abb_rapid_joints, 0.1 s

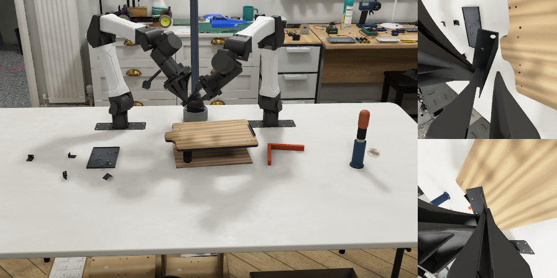R joints 49 -19 115 42 81 -95, 302 -43 207, 31 60 -73, -42 -61 -68, 1. L joints 34 7 91 51 49 26, 295 -8 207, -4 -76 -65, 31 61 -73, 18. Camera 1876 -40 835, -90 5 -44, 5 100 0
T_ROB_R: MoveAbsJ [49.4,-19.1,114.9,42.1,81.0,-94.6], vmax, fine, tool0;
T_ROB_R: g_MoveTo 0.9;
T_ROB_L: MoveAbsJ [33.7,7.2,91.1,51.3,49.3,26.0], vmax, fine, tool0;
T_ROB_L: g_MoveTo 18.2;

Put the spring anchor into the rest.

T_ROB_R: g_MoveTo 0.0;
T_ROB_L: MoveAbsJ [33.8,7.3,91.3,50.7,49.3,26.3], vmax, fine, tool0;
T_ROB_L: g_MoveTo 12.8;
